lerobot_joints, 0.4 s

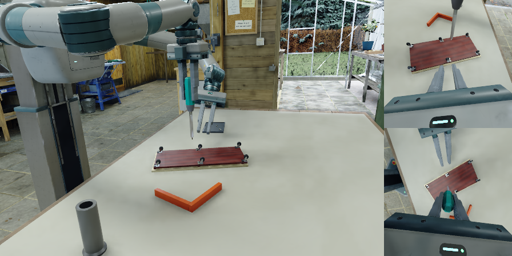R joints 83 25 -79 104 -94 99 4, 579 -74 986, 0 0 -100, 96 -28 0, 28. L joints 73 40 -99 99 -74 37 -35, 584 46 832, 0 -70 -72, -97 -17 17, 26. Torso joints 718. Base. Camera 882 -897 1156, -33 89 -30, 94 33 -5
{"right_j1.pos": 83.5, "right_j2.pos": 25.1, "right_j3.pos": -78.8, "right_j4.pos": 103.8, "right_j5.pos": -94.4, "right_j6.pos": 99.4, "right_j7.pos": 4.2, "right_grip.pos": 22, "left_j1.pos": 73.4, "left_j2.pos": 40.3, "left_j3.pos": -99.1, "left_j4.pos": 98.8, "left_j5.pos": -73.5, "left_j6.pos": 36.9, "left_j7.pos": -34.7, "left_grip.pos": 20, "t1.pos": 718.3, "forward.pos": 0.0, "left.pos": 0.0, "turn_left.pos": 0.0}

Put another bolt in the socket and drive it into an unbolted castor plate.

{"right_j1.pos": 82.1, "right_j2.pos": 26.6, "right_j3.pos": -80.1, "right_j4.pos": 119.5, "right_j5.pos": -93.4, "right_j6.pos": 99.0, "right_j7.pos": 18.3, "right_grip.pos": 0, "left_j1.pos": 90.4, "left_j2.pos": 37.8, "left_j3.pos": -115.4, "left_j4.pos": 105.4, "left_j5.pos": -88.1, "left_j6.pos": 48.4, "left_j7.pos": 22.3, "left_grip.pos": 23, "t1.pos": 717.1, "forward.pos": 0.0, "left.pos": 0.1, "turn_left.pos": 0.0}
